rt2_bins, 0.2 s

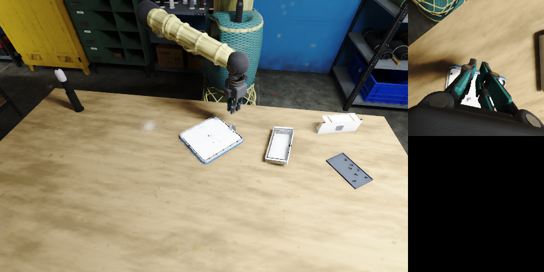R 711 -150 108, -11 6 -99, 88 47 -7, 10. Base. Camera 1467 -364 750, -68 7 -73, 11 99 -1

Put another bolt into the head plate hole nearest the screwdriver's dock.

0 150 152 133 150 146 121 231 128 128 128
